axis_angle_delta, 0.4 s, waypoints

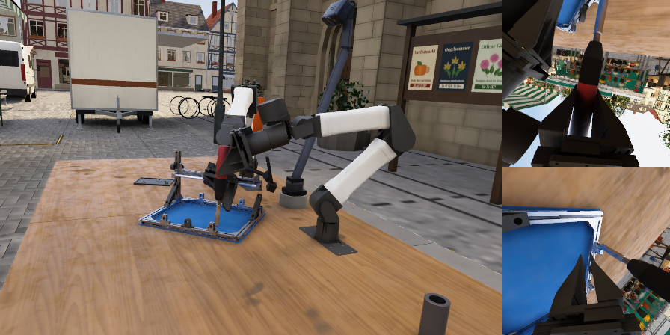R 304 157 69, 41 41 -82, 30 79 54, 13. L 344 203 183, 88 -31 -36, 35 94 3, 31. Camera 655 1112 408, -39 -90 -21, -92 39 5

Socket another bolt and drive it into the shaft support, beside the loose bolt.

right rotation: -0.09 1.00 0.05 0.1
left position: 0.2 -0.1 -0.5; rotation: 0.35 0.94 0.03 0.9; gripper: 2.1
